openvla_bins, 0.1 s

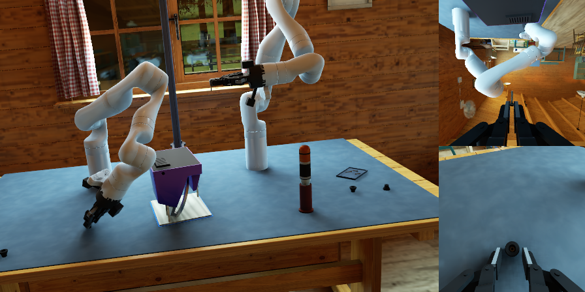R -408 237 1375, -56 68 47, 40 -28 87, 34. L -6 -205 1357, -99 15 -7, 11 29 -95, 6. Camera 599, -8 -96 -27

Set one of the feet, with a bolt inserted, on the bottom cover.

128 128 128 128 128 128 101 128 128 128 128 128 128 0
